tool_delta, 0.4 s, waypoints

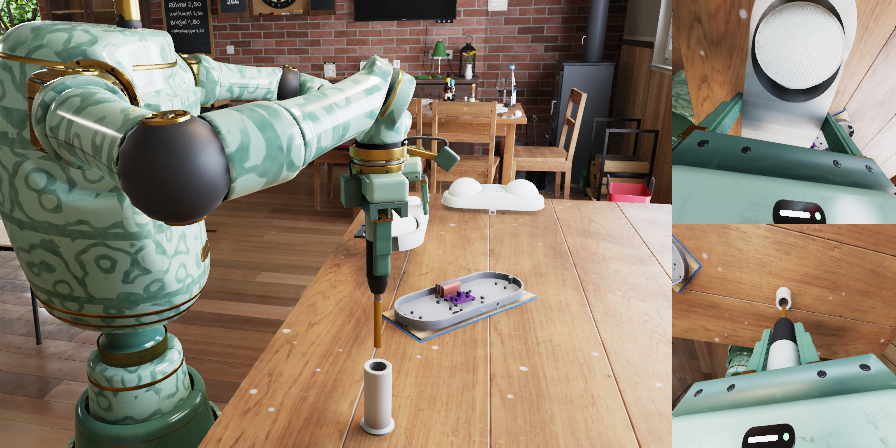R 49 284 690, 0 100 0, 17 0 -99, 30. L 145 407 1285, 12 99 -5, 97 -13 -21, 103. Base. Camera 542, -1 32 95, 100 2 0

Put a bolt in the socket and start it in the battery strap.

R500500499500500500470 L578496551504506470490 B500501499
